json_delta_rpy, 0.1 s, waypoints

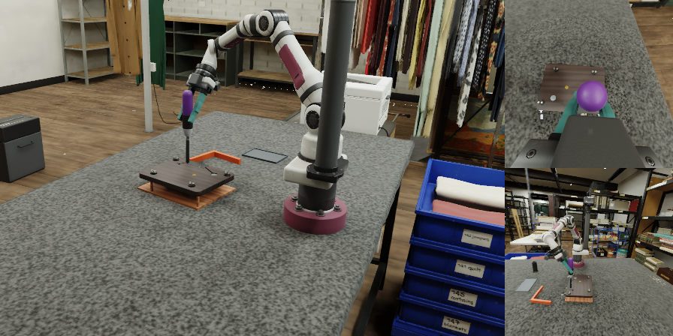R 452 -78 206, 11 56 -82, 98 -19 0, 32. Camera -286 1144 587, 36 -86 -36, -92 -40 4

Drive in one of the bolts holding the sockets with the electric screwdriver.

{"arm": {"position": {"x": 0.2, "y": 0.2, "z": -4.8}, "rotation": {"roll": 0.9, "pitch": 0.0, "yaw": 0.0}, "grip": 0.00}}
